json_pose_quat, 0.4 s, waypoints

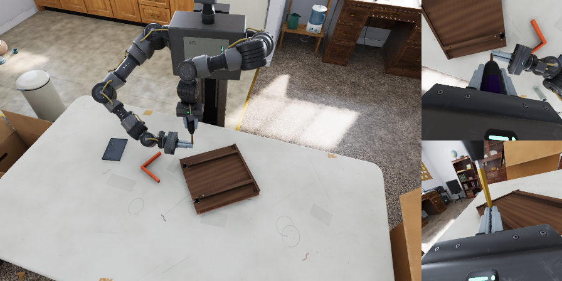R 468 -36 126, 0 100 -4, 100 0 0, 3. L 470 -27 267, 0 1 -100, 0 -100 -1, 33. Base. Camera 1305 149 1166, -64 -7 -76, -11 99 1
{"right": {"position": [0.468, -0.036, 0.126], "rotation": [0.490, -0.510, -0.511, -0.489], "gripper": 0.003}, "left": {"position": [0.470, -0.027, 0.267], "rotation": [0.003, -1.000, -0.002, 0.000], "gripper": 0.033}, "base": [0.000, 0.000, 0.000]}

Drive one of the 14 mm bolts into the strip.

{"right": {"position": [0.468, -0.035, 0.128], "rotation": [0.492, -0.507, -0.510, -0.491], "gripper": 0.004}, "left": {"position": [0.470, -0.026, 0.265], "rotation": [0.004, -1.000, -0.001, -0.001], "gripper": 0.000}}
